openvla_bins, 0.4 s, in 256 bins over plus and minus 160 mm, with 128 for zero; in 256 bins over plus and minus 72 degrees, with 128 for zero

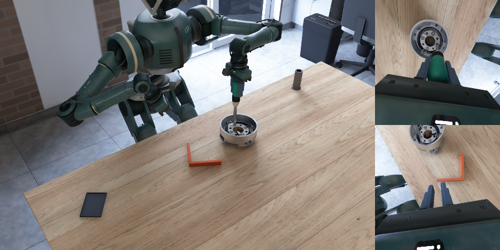R -52 -36 1596, 55 57 61, 26 58 -77, 18. L 206 -139 1665, 2 78 62, -58 -50 65, 35. Base. Camera 1130, -2 -79 -61

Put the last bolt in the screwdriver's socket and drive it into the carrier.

128 128 128 128 128 128 41 129 134 131 128 128 128 35 128 128 128
